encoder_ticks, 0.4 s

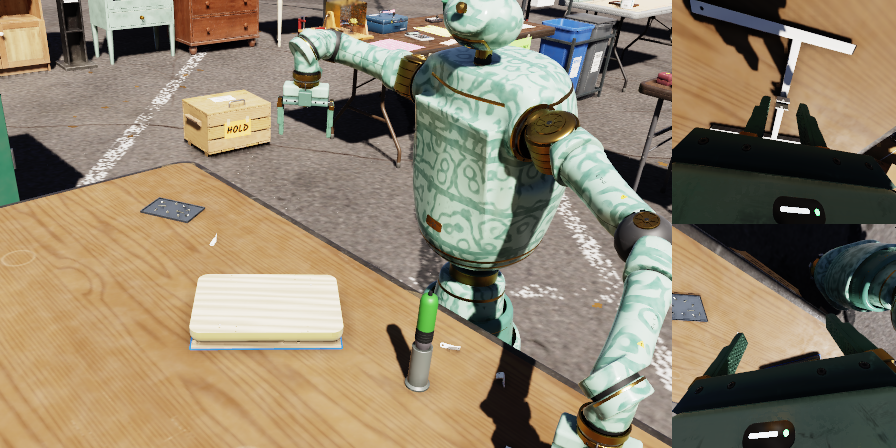R joints 110 79 -86 133 144 -123 38, 347 -325 272, -1 0 -100, -86 50 0, 110. L joints 66 77 -78 49 122 -84 27, 382 702 62, -1 0 -100, -54 84 0, 38. Torso joints 292. Base. Camera 1060 1107 849, -44 -77 -47, -88 47 6
3296,2949,1073,3566,3691,646,2482,110,2803,2925,1165,2603,3439,1088,2351,38,292,0,0,2048

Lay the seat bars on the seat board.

3297,2948,1073,3566,3694,644,2484,110,2828,2921,1128,2593,3446,1102,2344,38,291,0,0,2048
